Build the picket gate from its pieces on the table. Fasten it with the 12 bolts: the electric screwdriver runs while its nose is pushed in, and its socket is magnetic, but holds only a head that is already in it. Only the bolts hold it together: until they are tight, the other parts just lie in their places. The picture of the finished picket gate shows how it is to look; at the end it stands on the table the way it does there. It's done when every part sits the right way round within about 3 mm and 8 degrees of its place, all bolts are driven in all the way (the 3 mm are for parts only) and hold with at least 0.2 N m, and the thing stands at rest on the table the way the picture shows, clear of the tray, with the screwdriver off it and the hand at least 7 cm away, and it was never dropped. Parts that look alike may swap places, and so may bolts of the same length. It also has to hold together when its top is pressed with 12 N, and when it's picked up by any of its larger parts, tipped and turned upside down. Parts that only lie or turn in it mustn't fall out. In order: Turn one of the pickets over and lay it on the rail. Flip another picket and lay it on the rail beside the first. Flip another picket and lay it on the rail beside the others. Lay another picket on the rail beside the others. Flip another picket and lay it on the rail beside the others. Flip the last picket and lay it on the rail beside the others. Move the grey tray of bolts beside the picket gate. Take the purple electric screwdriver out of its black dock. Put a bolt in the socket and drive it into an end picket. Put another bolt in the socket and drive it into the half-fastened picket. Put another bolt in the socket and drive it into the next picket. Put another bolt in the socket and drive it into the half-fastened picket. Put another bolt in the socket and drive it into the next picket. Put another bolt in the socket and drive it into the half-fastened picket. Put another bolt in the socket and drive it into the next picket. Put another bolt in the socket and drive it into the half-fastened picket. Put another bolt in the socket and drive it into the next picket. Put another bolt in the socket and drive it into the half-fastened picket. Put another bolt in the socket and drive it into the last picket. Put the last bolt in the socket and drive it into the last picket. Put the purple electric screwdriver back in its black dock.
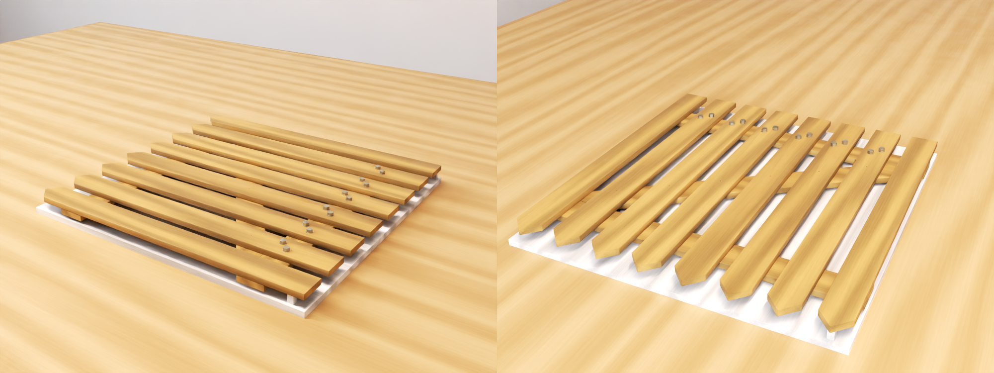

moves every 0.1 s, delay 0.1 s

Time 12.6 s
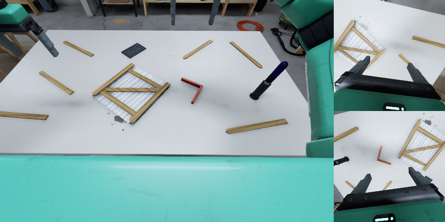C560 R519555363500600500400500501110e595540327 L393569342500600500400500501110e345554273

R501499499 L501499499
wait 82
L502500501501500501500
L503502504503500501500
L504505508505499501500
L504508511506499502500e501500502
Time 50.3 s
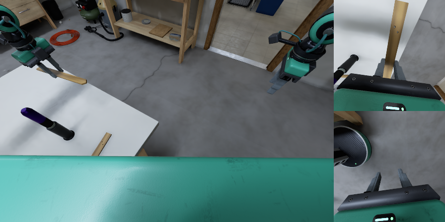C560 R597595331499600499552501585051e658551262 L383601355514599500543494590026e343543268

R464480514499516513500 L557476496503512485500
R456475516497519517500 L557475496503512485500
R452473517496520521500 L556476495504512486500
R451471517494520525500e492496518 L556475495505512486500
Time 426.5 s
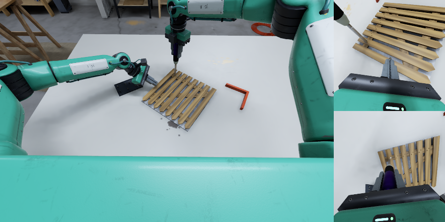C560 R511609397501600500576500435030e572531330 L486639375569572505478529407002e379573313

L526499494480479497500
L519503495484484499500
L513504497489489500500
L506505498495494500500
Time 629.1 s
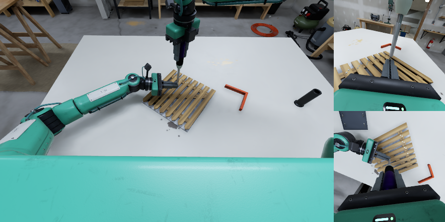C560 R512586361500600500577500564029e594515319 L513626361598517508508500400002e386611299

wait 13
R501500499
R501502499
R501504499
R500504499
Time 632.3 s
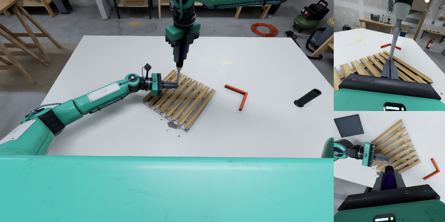C560 R512588361500600500589500546029e593514319 L513627361598516508508500400001e386611299

R500499499500538500500
R500499499500539500500e492489497
R500499498501539500500
R499499498500539500500
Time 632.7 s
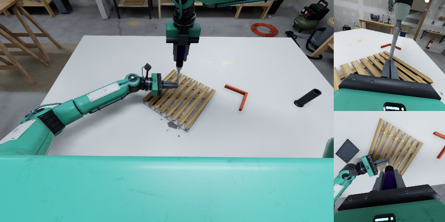C560 R512588361500600500600500492029e591510317 L513627361598516508508500400002e386611299

R499498499500537500500
R500499500500530500500
R500499499500522500500
R501499499500512500500
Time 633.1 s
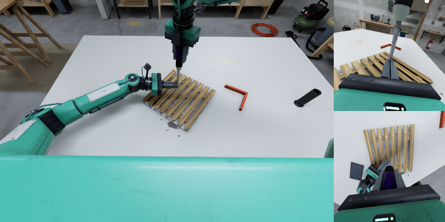C560 R512589361501600500583500444029e589505316 L513626361598516508508500400002e386611299

R501499498
hold
hold
R500499499 L500499499
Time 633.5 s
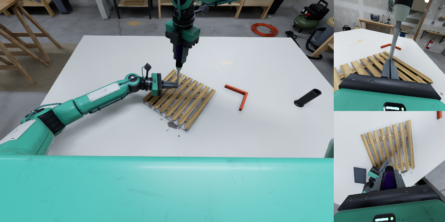C560 R512589361501600500576500435029e588505316 L513627361598516508508500400002e386611299

hold
hold
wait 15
L501499499500500500514
L501499499500500500513
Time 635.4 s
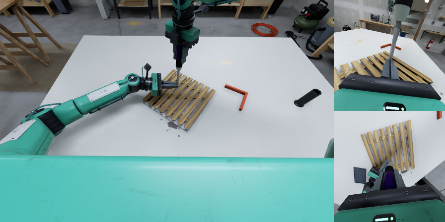C560 R512589361501600500576500435029e588505316 L513627361598516508508500400002e386611299

hold
hold
hold
L498499498
L495498498
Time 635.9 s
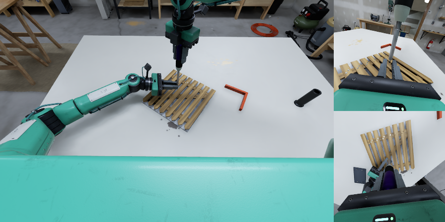C560 R512589361501600500576499435029e588505316 L513627361598516508508500400015e386611299

R501499499 L489498498500500501500
R502499500 L483497498500500502494
R506502504 L478498499501501507500
R512505508 L475501502502501512500
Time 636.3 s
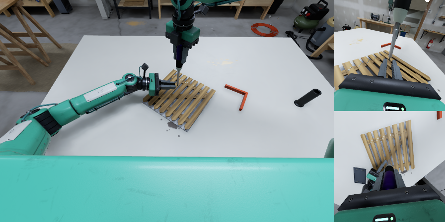C560 R512589361501600500576499435029e588505316 L508626361598517508508500400007e383609297

R521510515 L475505506502501520500
R529515521 L477509510502502527500
R534518526 L478510514503503531500
R536520528e512518505 L477512515503504533500e508441531
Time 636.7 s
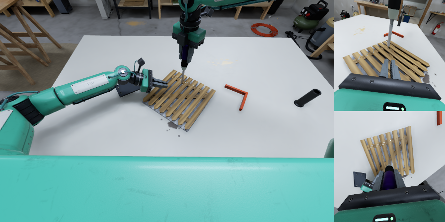C560 R520594368501600500576499435029e593509317 L498628363590542507506505400007e376592303

R531518524 L475511515504505534500
R523515518 L473510516505507533500
R515510510 L472509516505511531500
R508506504 L471509518506514529500
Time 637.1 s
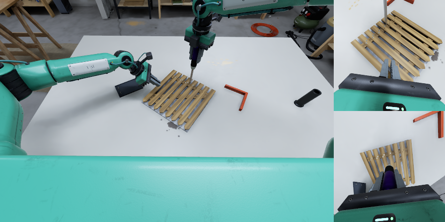C560 R532602378501600500576499435029e597516318 L487634370562579505495511401007e379571314

L470509519507518527500
R500500499 L469510519506521525500
L469509520504523523500
L469509520503524522500
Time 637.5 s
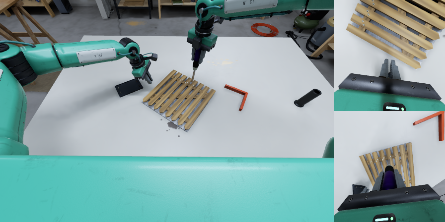C560 R534604379501600500576499435029e598517319 L475638379528596503467512407007e388562321

L471508519502526518500
L473508518501529513500
L475507518501531507500
L476506518500532503500
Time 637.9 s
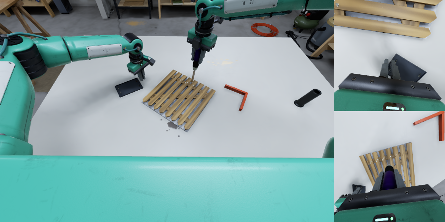C560 R534604379501600500576499435029e598517319 L462642387502600500433502426007e396559325

L479506517500530501500
L482506515500526500500
L487504511501520500500
L491502507501513500500
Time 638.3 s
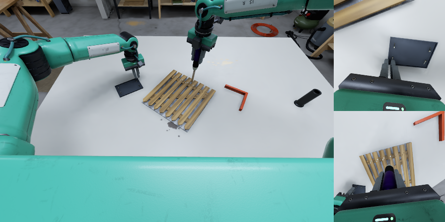C560 R534604379501600500576499435029e598517319 L453645395500600500408500461007e397562325

L495500502500507500500
hold
L500499499
hold
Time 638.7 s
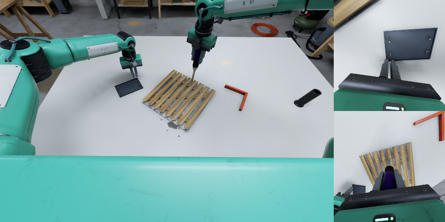C560 R534604379501600500576499435029e598517319 L450646397500600500404500473007e397563325

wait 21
R500499499 L500500498501500500503
R500503499 L501503497501500500503e504500502
R500507499 L501507495500501500497
R501510500 L502509495
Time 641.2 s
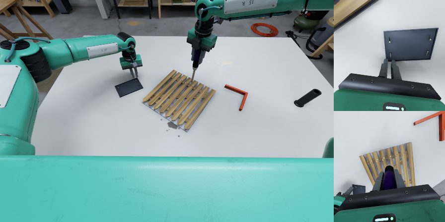C560 R534605379501600500576499435029e598518319 L450647397500600501404500473010e397563325

R502510500 L501510495
R501508499 L500507497
R501505498 L500504498
L500502497
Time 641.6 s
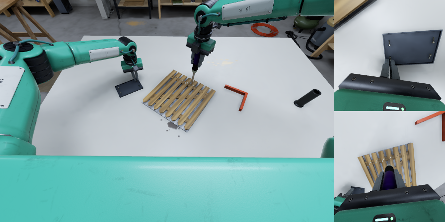C560 R535610380501600500576499435029e598520320 L451651395500600500404500474005e397565325

R500499499 L500500496
R500499499 L500499494
L501499493
L502499492
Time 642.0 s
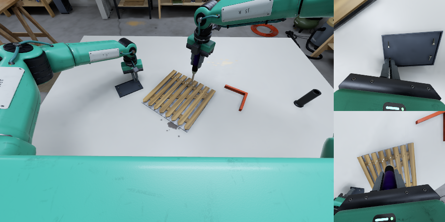C560 R535611380501600500576499435029e598521320 L451652394500600500404500474005e396565324

L502499492
L501499492
L501499492
L501499492
